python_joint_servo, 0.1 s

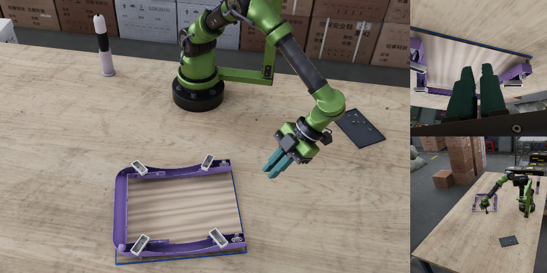R joints -42 39 12 86 -69 90 87, 379 259 114, 30 -51 -81, 72 68 -16, 11. Camera 1114 230 961, -69 -13 -71, -18 98 0
arm.servo_j([-0.725, 0.675, 0.209, 1.508, -1.211, 1.577, 1.522])
arm.gripper.move(0.011)

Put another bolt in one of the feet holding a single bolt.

arm.servo_j([-0.770, 0.651, 0.249, 1.530, -1.151, 1.608, 1.576])
